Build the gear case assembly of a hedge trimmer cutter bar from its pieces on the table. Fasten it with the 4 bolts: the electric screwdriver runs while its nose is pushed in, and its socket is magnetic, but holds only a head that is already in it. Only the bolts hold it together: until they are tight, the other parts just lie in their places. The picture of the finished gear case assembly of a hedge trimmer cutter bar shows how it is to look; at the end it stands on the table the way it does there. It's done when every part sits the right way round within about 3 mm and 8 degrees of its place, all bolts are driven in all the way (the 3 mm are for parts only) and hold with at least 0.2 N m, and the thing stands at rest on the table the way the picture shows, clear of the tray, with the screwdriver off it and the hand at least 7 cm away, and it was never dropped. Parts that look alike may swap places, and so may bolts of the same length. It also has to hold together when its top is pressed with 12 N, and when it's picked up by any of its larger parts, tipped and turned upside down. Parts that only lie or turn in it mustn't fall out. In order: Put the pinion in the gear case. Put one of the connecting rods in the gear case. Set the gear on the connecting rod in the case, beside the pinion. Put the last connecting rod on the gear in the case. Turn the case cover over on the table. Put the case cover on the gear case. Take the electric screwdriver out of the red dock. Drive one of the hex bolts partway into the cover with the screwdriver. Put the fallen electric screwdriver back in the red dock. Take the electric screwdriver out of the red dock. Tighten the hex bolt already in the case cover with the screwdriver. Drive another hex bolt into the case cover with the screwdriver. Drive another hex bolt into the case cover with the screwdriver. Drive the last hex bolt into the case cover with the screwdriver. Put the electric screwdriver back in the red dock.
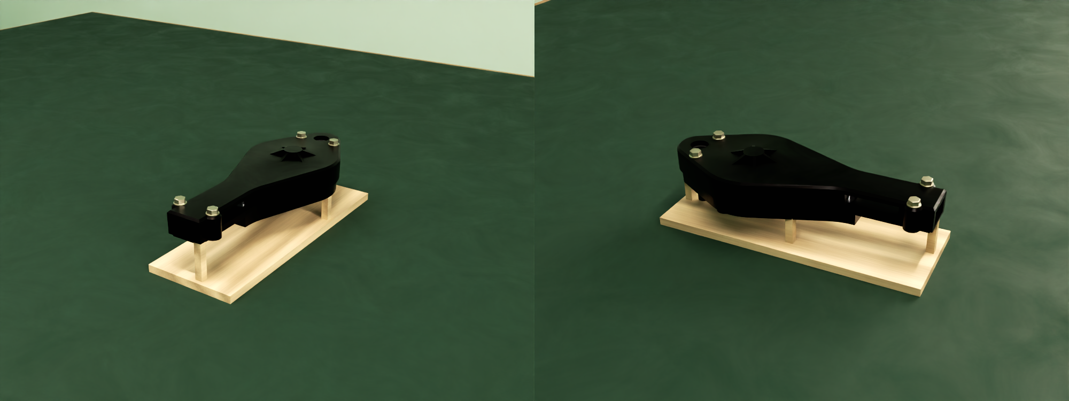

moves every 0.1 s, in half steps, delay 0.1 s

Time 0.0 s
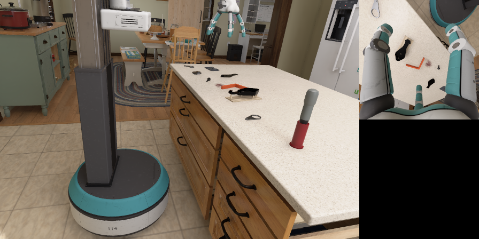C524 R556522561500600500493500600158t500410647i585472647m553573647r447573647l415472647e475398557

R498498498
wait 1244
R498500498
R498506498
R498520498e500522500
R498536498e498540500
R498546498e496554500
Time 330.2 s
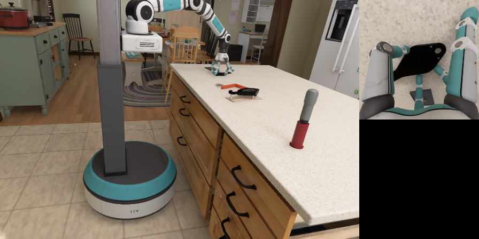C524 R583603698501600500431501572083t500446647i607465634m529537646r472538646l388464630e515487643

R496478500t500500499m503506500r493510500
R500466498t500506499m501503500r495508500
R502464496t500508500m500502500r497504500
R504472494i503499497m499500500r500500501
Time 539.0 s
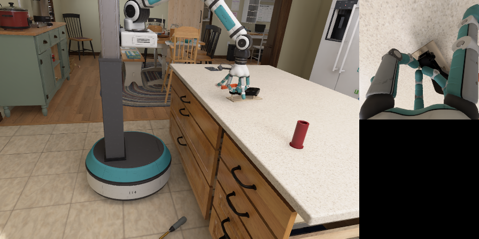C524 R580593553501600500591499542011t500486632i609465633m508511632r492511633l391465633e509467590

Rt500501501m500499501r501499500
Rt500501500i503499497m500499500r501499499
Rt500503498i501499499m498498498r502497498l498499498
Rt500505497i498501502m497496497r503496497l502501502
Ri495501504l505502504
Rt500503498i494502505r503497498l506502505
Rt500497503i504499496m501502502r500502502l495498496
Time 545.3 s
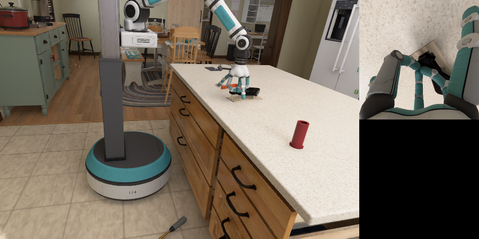C524 R580594553501600500591499542004t500490631i607465634m506508631r494508631l393465634e509467589

Ri494502504l506502504
Ri494502504l506502504
Ri494502504r503497498l506502504
Ri493502504l507502504
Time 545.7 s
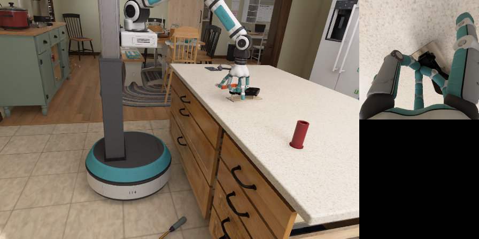C524 R580594553501600500591499542004t500490631i600468639m506508631r493508631l400468639e509467589

Ri493502504m498497498l507502504
Ri493502504l506502503
Ri494502503l505502503
Rt500503498m498498498r502498498l504501502
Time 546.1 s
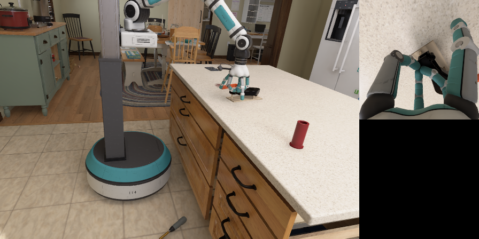C524 R580594553501600500591499542004t500490631i592470644m506508631r494508632l408470644e509467589

hold
hold
Rm498497498
hold
hold
hold
hold
hold
hold
hold
hold
hold
hold
hold
hold
hold
hold
hold
Rr502497498
hold
hold
hold
Rr502497497
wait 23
R498498500
hold
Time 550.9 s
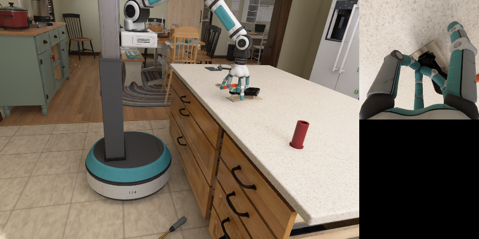C524 R580594553501600500591499542004t500490631i589471645m506508631r494508632l411471645e509467589

R498496502
R496494502t500503498r503498498
R498494500
R498494500t500503498
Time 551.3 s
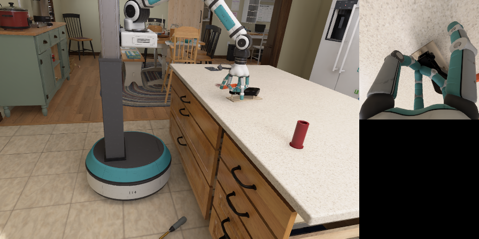C524 R579593553501600500591499542002t500491631i589471645m505507631r494507631l411471645e509466590

R498494500
R498494500
R498494500
Rt500502499
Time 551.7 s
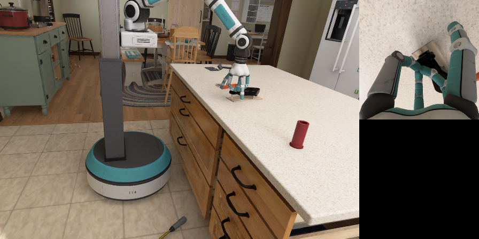C524 R579592553501600500591499542000t500493629i589471645m506506630r494506631l411471645e508466590

R498496502r502498498
R498498500
R498498500
Rm498499499
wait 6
R498496504
hold
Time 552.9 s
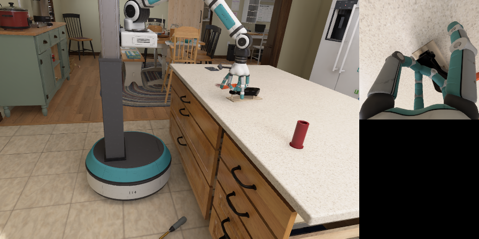C524 R579592553501600500591499542000t500493630i589471645m505506630r494506631l411471645e508465590

hold
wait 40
R498496502
R498492502t500501500i504499498r502499499l497499498
R498486500t500498501i513496493m500501501r501501500l487496492
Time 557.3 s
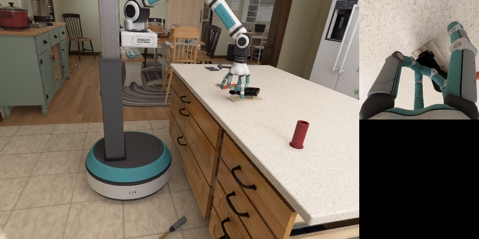C524 R580591553501600500591499542000t500493630i589471645m505506630r494506631l410471645e508465590

R498480500t500493503i522493486m503505502r498505502l483495490
R498476502t500495503m501503502r499503502l483495489
R500476502t500495502m503505502r497504501l486496489
R500480500t500499501i506498495m501502501r499501501
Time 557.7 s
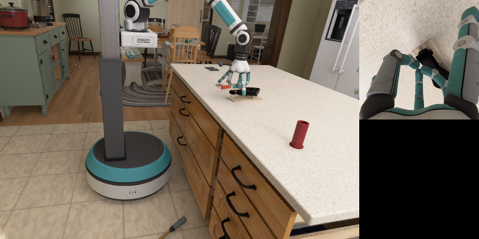C524 R580587553501600500591499542008t500488633i610464632m507509632r493510632l392465634e507463591

R498480500t500496500m503504501r497504500
R498478500t500498500m500501500r499501500l498499498
R498480502t500496500m502503500r498503500
R496484502t500494500m503505500r497505500
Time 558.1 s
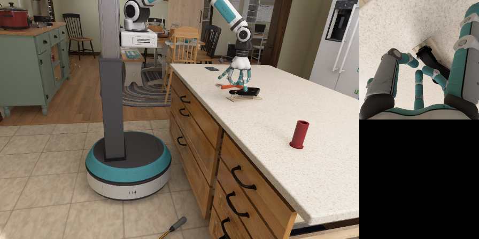C524 R580583553501600500591499542014t500484633i611464631m509512633r491512632l387463629e506460591

R496490502t500491500m506508500r495508500
R498494500t500490500m507509500r493509500
Rt500492500
hold
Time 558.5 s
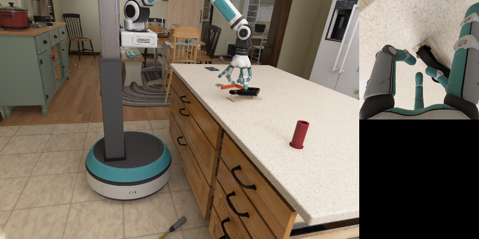C524 R580582553501600500591499542036t500474633i611464631m515521632r485520632l387463629e506460591

hold
hold
Rr500501500
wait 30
Rt500500501m501501501r499501501
Rt500490508m506509508r494508508
Rt500471515m518526516r482525516
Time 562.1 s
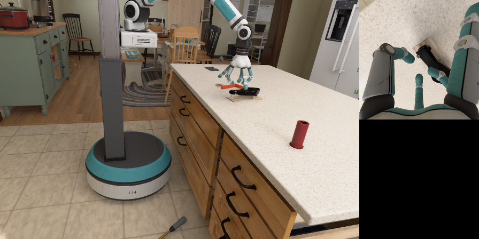C524 R580582553501600500591499542044t500470635i611464631m518524634r482524634l387463629e506460591

Rt500451514m530541514r470541514
Rt500451506m530541506r470541506
Rm519526500r481526500
Rt500483497m510514497r490514497
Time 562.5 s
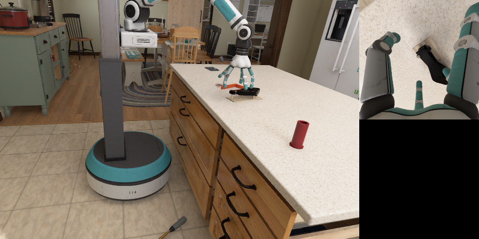C524 R580582553501600500591499542150t500417648i611464631m549567648r451567648l387463629e506460591

hold
hold
hold
Rt500504500m499499500r500499500
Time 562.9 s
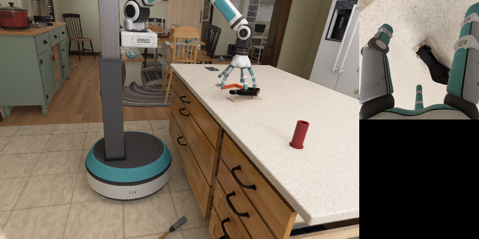C524 R580582553501600500591499542158t500410646i611464631m552572647r448572647l387463629e506460591

R498494502t500510500m497496500r503496500
R498490500t500513500m495494500r505493500
R498486500t500511500m494492500r506492500
R498486500t500508500m494492500r506492500
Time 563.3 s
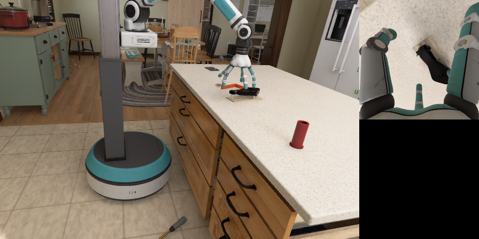C524 R580581553501600500591499542144t500423647i611464631m548566647r452566647l387463629e505459591

R500488500t500505500m494491500r506492500
R500488500t500504500m494491500r506491500
R498486502t500504500m494491500r506491500
R498486502t500505500m494491500r506491500
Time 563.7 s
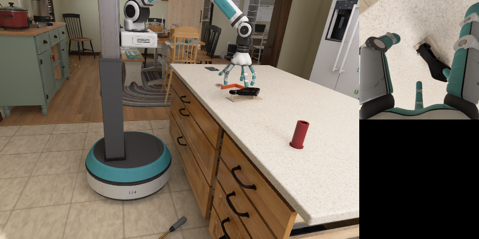C524 R580578553501600500591499542123t500429647i611464631m540555647r459556647l387463629e505458592

R498488502t500507500m494491500r506492500
R498486500t500507500m493491500r507491500
R498486500t500508500m493491500r507491500
R496486500t500508500m493491500r507491500
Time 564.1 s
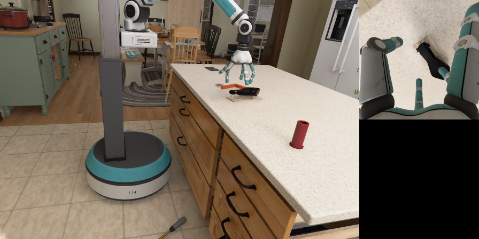C524 R580576553501600500591499542101t500437647i611464631m533545647r467546647l387463629e504457592

R496486500t500508500m493491500r507491500
R494484500500502500500t500508500m494491500r506491500
R494486500t500508500m497495500r503495500
R492488500500502500500t500510500m497497500r503496500
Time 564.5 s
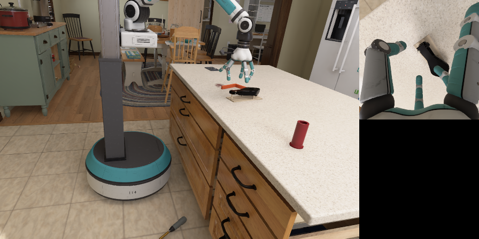C524 R579573553501600500591499541079t500447647i611464631m526536647r474536647l387463629e503455593

R490486499500502500500t500511500
R490484499500504500500t500507499i501500499m495494498r505493498l502500502
R484486497500506500500t500517495i498501501m490486495r510486495l505502504
R476490495500510500500t500502500i502499498m501500500r500501500l500500501
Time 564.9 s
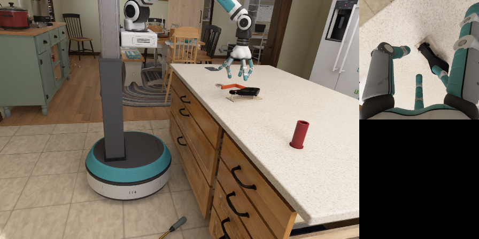C524 R577571552501600500592499538060t500459646i610464632m521530646r478530646l388464630e501453593

R457494488500518500500t500499501i504499496m503504501l499500499
R437498483500528500500i503499497
R415500481500536500500i503499497
R399500480500542500500i503499497r499501500
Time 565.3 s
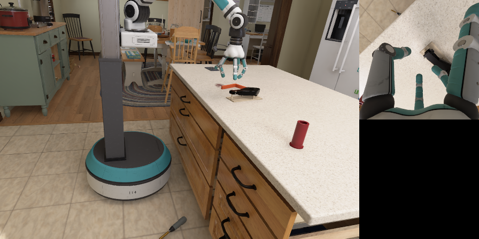C524 R564571549501600500598499519067t500458647i610464632m524533646r476534647l388464630e494446592

R391502478500544500500
R393504478500544502500
R395506480500544502500
R395508480500544502500t500501500i501499499m500499500r500499500
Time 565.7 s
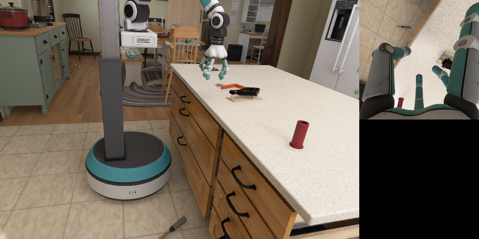C524 R541572544501600500599499485068t500458647i612464630m524534646r476534647l388464629e483438590

R397506480500544500500i502499498
R401504477500544500500i501500499r501499500
R399504476500544502500t500503499m499498499r502498499
R396506474500544502500t500501500m499500500r501499500
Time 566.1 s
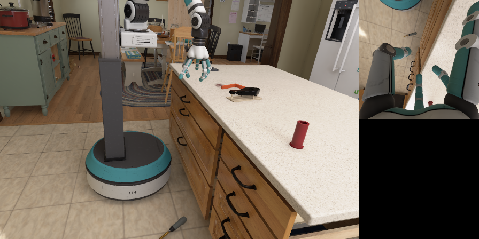C524 R519573539501600500588499453065t500460646i612464630m524533646r476533647l388464629e473434588

R400504475500540502500
R411502481498534502500m500500501
R435500488498526502500
R464500492500516500500
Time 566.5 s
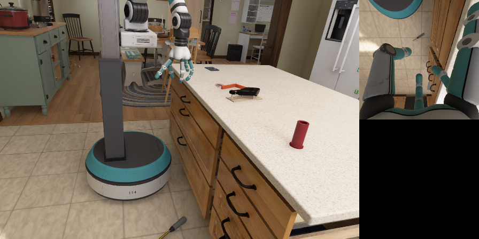C524 R500574534501600500573500432064t500460647i613464629m524533647r477532647l388464629e465431587

R484500497500508500500
hold
hold
hold
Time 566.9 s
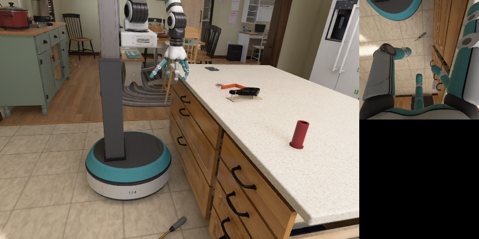C524 R498574534501600500570500429064t500460647i613464629m524532647r477532647l388464629e464431586

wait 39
R498500500
hold
R500502500
R500502502
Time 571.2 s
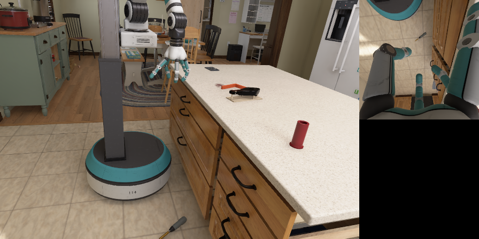C524 R498575534500600500571500429064t500460647i613464629m524532647r477532647l388464629e464431586

R500504502
R498504502e498508502
R498504500
R500504500
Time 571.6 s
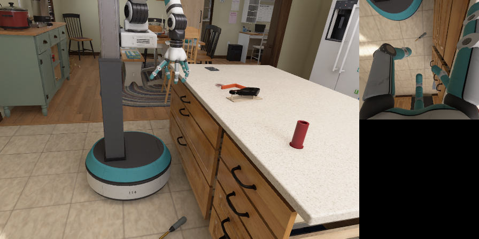C524 R498576534500600500571500429064t500460647i613464629m524532647r477532647l388464629e464432586

R500506500e500508502
R500508502
R498508502
R498508502e500510502
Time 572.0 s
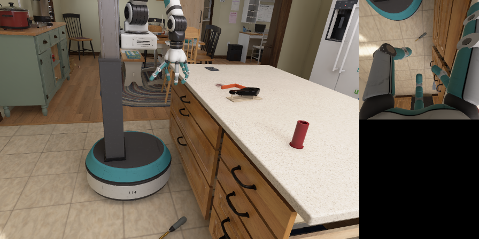C524 R498578534500600500571500429064t500460647i613464629m524532647r477532647l388464629e464434586

R500510502
R500508502e498514504
R500510500
R498512500e500516500
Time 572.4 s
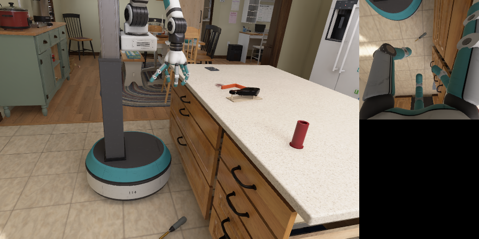C524 R498580534500600500571500429064t500460647i613464629m524532647r477532647l388464629e464437586

R500512500
R500514502e500518502
R500514502
R498514502e498518502
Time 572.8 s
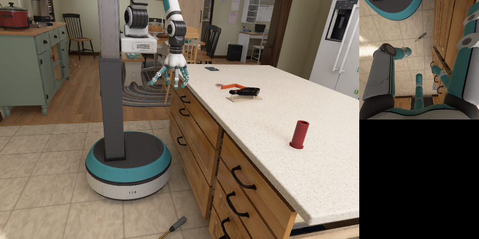C524 R498584534500600500571500429064t500460647i613464629m524532647r477532647l388464629e464440586

R498514500
R498516502e500520502
R500516500
R500518502e500522502
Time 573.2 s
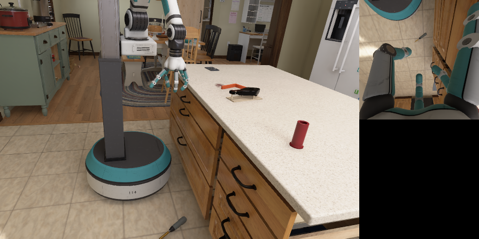C524 R498587534500600500571500429064t500460647i613464629m524532647r477532647l388464629e464444586

R500518500e498522502
R498518502e498524502
R500518500e500520500
R500520502e502522500
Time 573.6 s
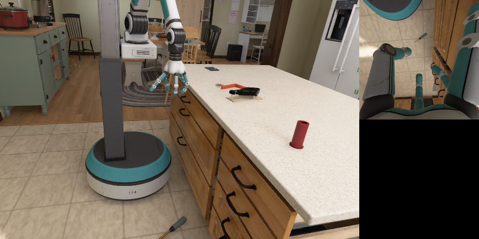C524 R498592534500600500571500429064t500460647i613464629m524532647r477532647l388464629e464448586

R500520502e500522500
R498520502e500522500
R498522500e500522500
R498522500e500524500
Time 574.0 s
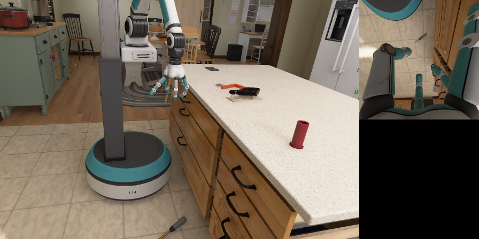C524 R498596534500600500571500429064t500460647i613464629m524532647r477532647l388464629e464453586

R500522500e500524500
R500522502e500524500
R500522502e500524500
R500522502e500524500
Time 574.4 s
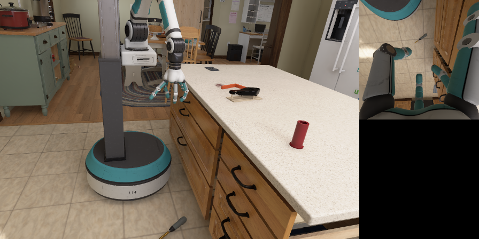C524 R498602534500600500571500429064t500460647i613464629m524532647r477532647l388464629e464458586

R500524500e500526500
R498524500e500526500
R498524502e500526500
R500524502e500526500
